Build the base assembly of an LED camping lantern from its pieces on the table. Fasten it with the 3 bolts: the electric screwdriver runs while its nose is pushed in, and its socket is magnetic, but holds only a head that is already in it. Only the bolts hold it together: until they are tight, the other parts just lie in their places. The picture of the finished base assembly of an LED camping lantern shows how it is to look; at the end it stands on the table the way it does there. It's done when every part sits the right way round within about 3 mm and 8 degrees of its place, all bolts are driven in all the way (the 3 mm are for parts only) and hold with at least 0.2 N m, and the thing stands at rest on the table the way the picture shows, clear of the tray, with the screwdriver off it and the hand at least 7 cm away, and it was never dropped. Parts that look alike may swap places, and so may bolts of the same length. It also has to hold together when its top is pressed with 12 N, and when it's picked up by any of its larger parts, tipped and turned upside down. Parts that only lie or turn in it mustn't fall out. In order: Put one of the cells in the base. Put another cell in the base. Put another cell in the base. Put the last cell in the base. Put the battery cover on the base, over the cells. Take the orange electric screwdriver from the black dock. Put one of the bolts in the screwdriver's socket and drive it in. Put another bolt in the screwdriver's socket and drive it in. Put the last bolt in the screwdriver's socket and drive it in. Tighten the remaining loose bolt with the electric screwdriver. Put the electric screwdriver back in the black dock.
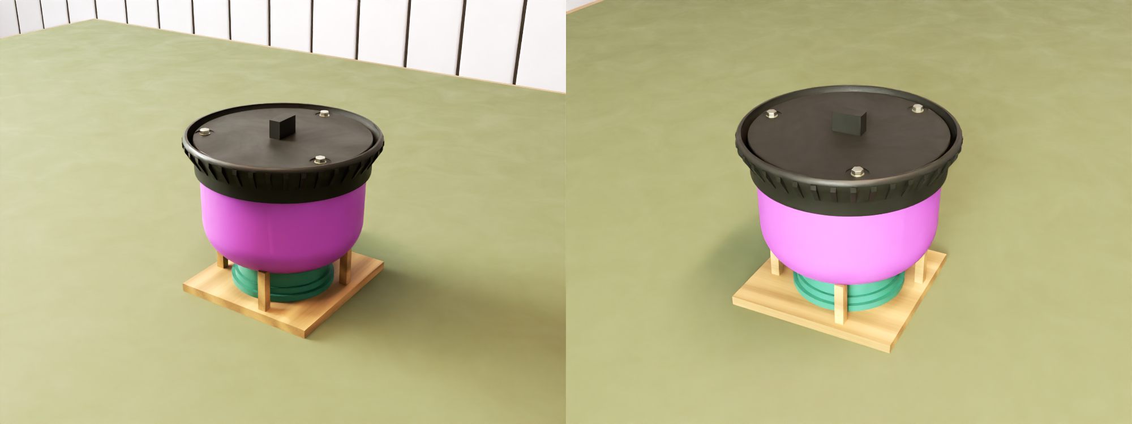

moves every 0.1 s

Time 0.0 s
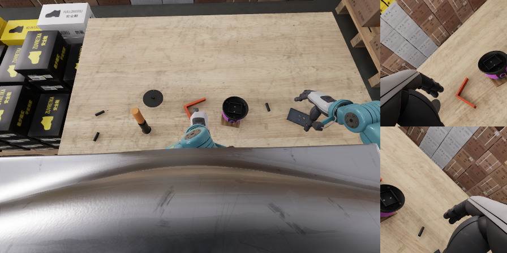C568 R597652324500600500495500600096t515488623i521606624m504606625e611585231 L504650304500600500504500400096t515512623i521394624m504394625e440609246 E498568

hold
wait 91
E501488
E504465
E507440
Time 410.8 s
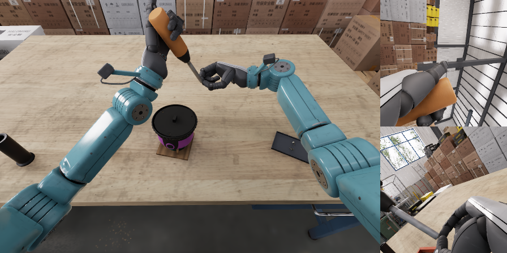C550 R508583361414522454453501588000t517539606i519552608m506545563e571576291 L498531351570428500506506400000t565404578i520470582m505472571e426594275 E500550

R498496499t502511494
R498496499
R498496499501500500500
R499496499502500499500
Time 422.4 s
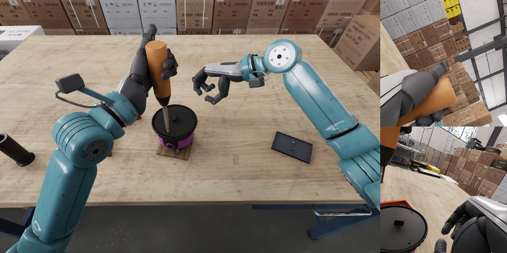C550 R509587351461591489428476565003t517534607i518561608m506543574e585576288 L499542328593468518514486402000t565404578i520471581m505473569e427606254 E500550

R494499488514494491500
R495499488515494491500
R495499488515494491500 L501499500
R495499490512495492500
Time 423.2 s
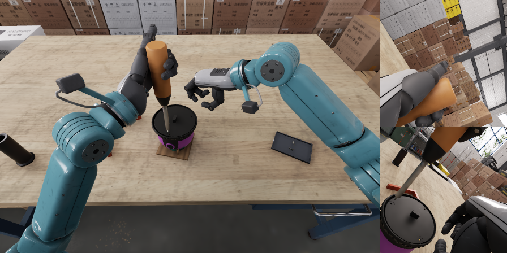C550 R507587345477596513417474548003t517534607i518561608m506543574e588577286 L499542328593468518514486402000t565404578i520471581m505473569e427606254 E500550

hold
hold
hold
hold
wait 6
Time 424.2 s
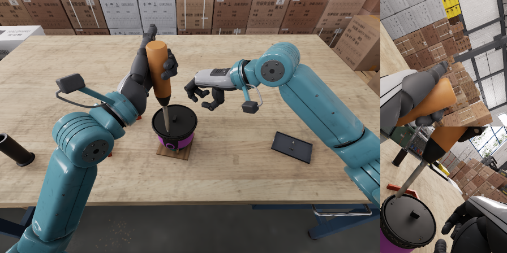C550 R507587345477596512417474549003t517534607i518561608m506543574e588577286 L499542328593468518514486402000t565404578i520471581m505473569e427606254 E500550

hold
hold
hold
hold
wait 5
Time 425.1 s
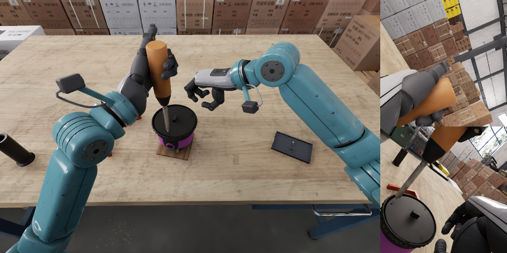C550 R507587345477596512417474548003t517534607i518561608m506543574e588577286 L499542328593468518514486402000t565404578i520471581m505473569e427606254 E500550

hold
hold
hold
hold
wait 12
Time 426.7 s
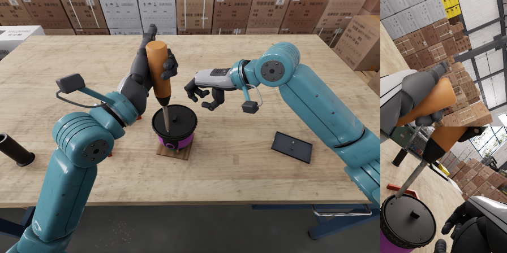C550 R507587345477596512417474549003t517534607i518561608m506543574e588577286 L499542328593468518514486402000t565404578i520471581m505473569e427606254 E500550

hold
hold
hold
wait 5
L501502500
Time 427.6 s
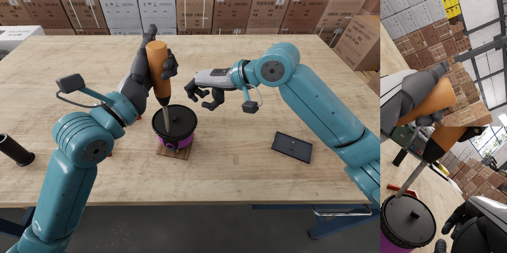C550 R507587345477596512417474549003t517534607i518561608m506543574e588577286 L499542328593468518514486402000t565404578i520471581m505473569e427606254 E500550

L503505499
L503505499
hold
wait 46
L501501500
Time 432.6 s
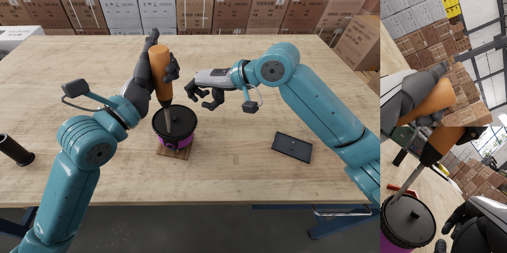C550 R507587345477596512417474549003t517534607i518561608m506543574e588577286 L500544328593468518514486402000t565404578i520471581m505473569e428607253 E500550

hold
L501501500
hold
L500501500
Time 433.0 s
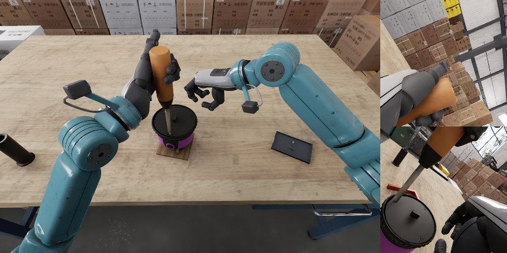C550 R507587345477596512417474549003t517534607i518561608m506543574e588577286 L500544328593468518514486402000t565404578i520471581m505473569e428607253 E500550

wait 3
L501500500
hold
L500501500
hold
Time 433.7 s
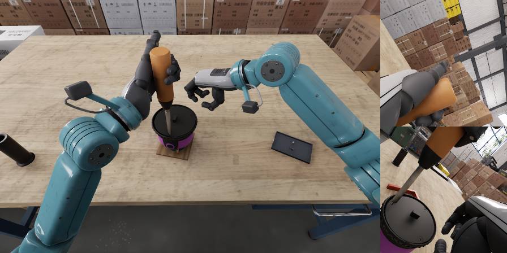C550 R507587345477596513417474548003t517534607i518561608m506543574e588577286 L500545328593468518514486402000t565404578i520471581m505473569e428607253 E500550

hold
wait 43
L500500500
L500498500
L500497499e497499502
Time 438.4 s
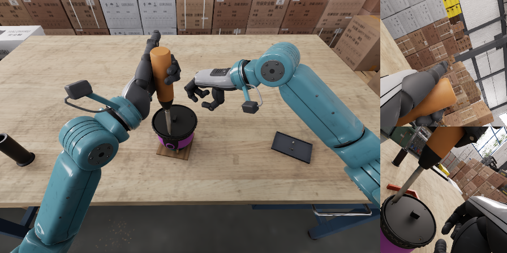C550 R507587345477596512417474549003t517534607i518561608m506543574e588577286 L500545329593469518515485402000t565404578i520471581m505473569e428607253 E500550

L499497499500500500500
hold
hold
hold
L500500500
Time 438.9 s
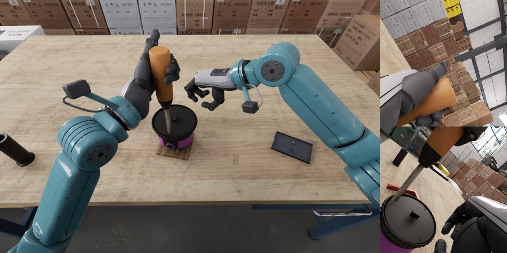C550 R507587345477596513417474548003t517534607i518561608m506543574e588577286 L500544328593468518514486402000t565404578i520471581m505473569e427607253 E500550

hold
hold
L500500499
hold
L500500500
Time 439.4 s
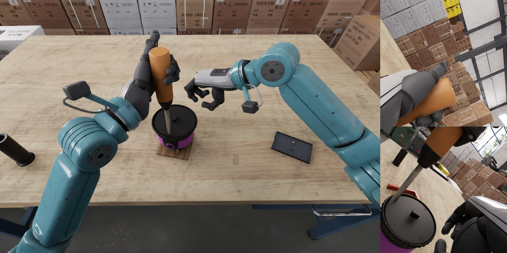C550 R507587345477596513417474548003t517534607i518561608m506543574e588577286 L500545328593468518514486402000t565404578i520471581m505473569e427607253 E500550

hold
L500500500
hold
hold
hold
hold
hold
hold
hold
hold
hold
hold
hold
hold
hold
hold
hold
hold
hold
hold
hold
hold
hold
hold
hold
hold
hold
hold
hold
hold
hold
hold
hold
hold
hold
hold
hold
hold
hold
hold
hold
hold
hold
hold
hold
hold
hold
L501500500
L501501500
hold
hold
L500502500
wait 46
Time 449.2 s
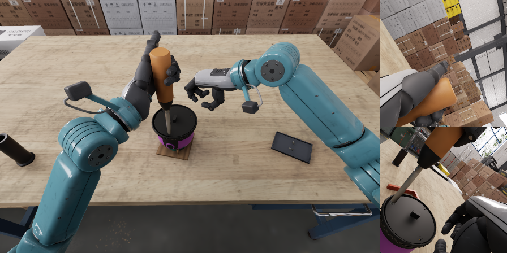C550 R507587345477596513417474548003t517534607i518561608m506543574e588577286 L500545328593469518514486402000t565404578i520471581m505473569e427607253 E500550

L500499501
L500497501
L500497501
hold
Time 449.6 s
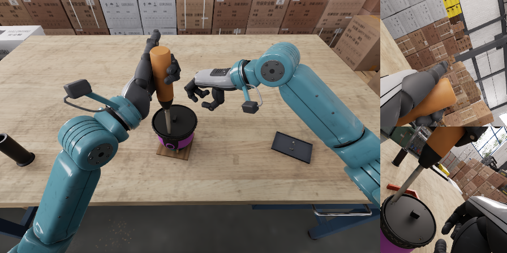C550 R507587345477596512417474549003t517534607i518561608m506543574e588577286 L500545328593469518514486402000t565404578i520471581m505473569e427607253 E500550

hold
hold
L500500500
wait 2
L500500500
hold
L500501500
hold
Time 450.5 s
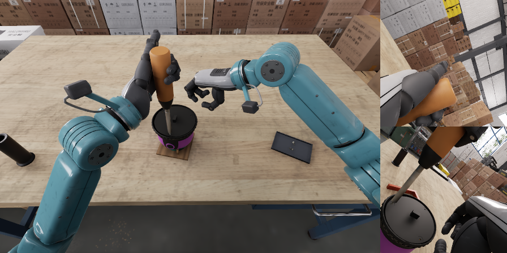C550 R507587345477596513417474548003t517534607i518561608m506543574e588577286 L500545329593468518514486402000t565404578i520471581m505473569e427607253 E500550

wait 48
L500501500
hold
hold
L500502500
hold
hold
hold
hold
hold
hold
hold
hold
hold
hold
hold
hold
hold
hold
hold
hold
hold
hold
hold
hold
hold
hold
hold
hold
hold
hold
hold
hold
hold
hold
hold
hold
hold
hold
hold
hold
hold
hold
hold
hold
hold
hold
hold
hold
L500501500
L500499500
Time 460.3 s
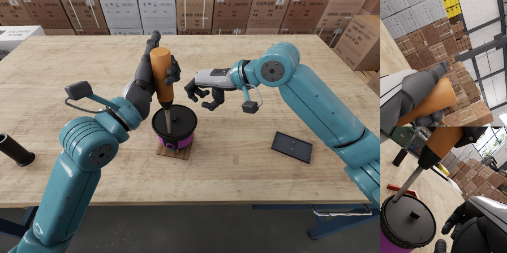C550 R507587345477596513417474548003t517534607i518561608m506543574e588577286 L500545328593469518514486402000t565404578i520471581m505473569e427607253 E500550

L500497500
L500496500
hold
L500499499
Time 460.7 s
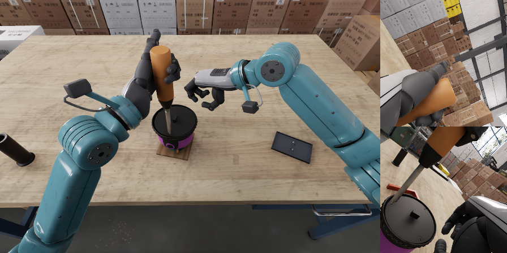C550 R507587345477596512417474549003t517534607i518561608m506543574e588577286 L500544328593468518514486402000t565404578i520471581m505473569e428607253 E500550

hold
hold
L500500500
hold
L500501500
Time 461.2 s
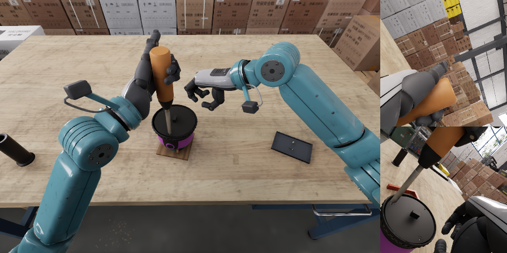C550 R507587345477596513417474548003t517534607i518561608m506543574e588577286 L500545328593468518514486402000t565404578i520471581m505473569e427607253 E500550

hold
hold
L501500500
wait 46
L500501500
hold
hold
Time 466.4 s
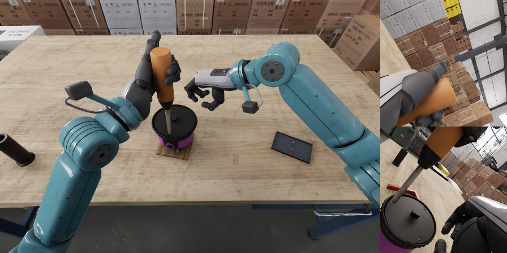C550 R507587345477596513417474548003t517534607i518561608m506543574e588577286 L500545328593469518514486402000t565404578i520471581m505473569e427607253 E500550

hold
L500502500
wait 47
L499498500
L499497501
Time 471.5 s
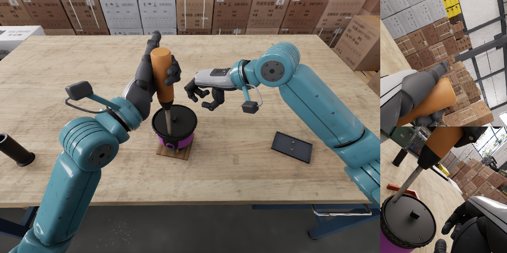C550 R507587345477596513417474548003t517534607i518561608m506543574e588577286 L500545328593469518515486402000t565404578i520471581m505473569e427607253 E500550

L499497501
Li501500488
hold
L500499499
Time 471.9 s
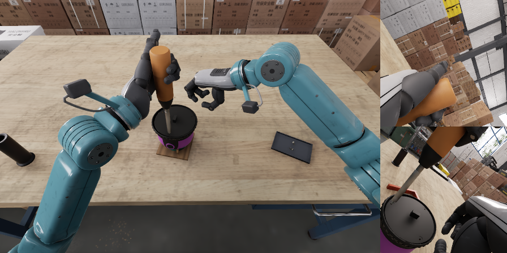C550 R507587345477596513417474548003t517534607i518561608m506543574e588577286 L500544329593468518514486402000t565404578i520471581m505473569e427607253 E500550

L500500499
hold
L500500500
hold
L500501500
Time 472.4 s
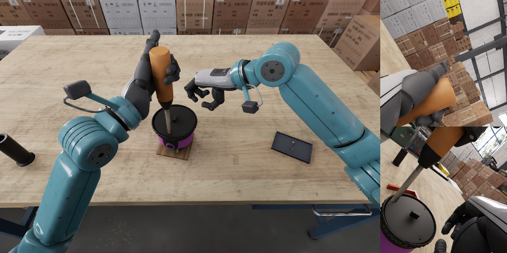C550 R507587345477596513417474548003t517534607i518561608m506543574e588577286 L500545328593468518514486402000t565404578i520471581m505473569e427607253 E500550

hold
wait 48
L500500500
hold
L501501500
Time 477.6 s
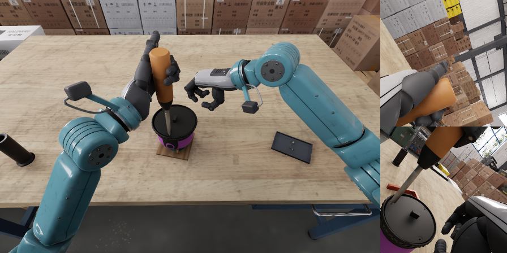C550 R507587345477596512417474549003t517534607i518561608m506543574e588577286 L500545328593468518514486402000t565404578i520472581m505473569e427607252 E500550

hold
L500500500
hold
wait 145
L499499500
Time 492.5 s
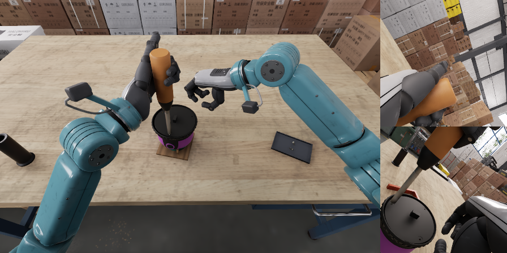C550 R507587345477596512417474549003t517534607i518561608m506543574e588577286 L500546328593468518514486402000t565404578i520472581m505473569e427607252 E500550

hold
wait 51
L500500500
hold
L500501500
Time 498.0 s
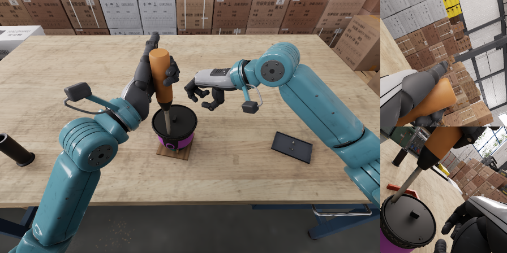C550 R507587345477596512417474549003t517534607i518561608m506543574e588577286 L500546329593468518514486402000t565404578i520472581m505473569e427607252 E500550

hold
hold
L500500500
hold
L500500500
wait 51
L500498500
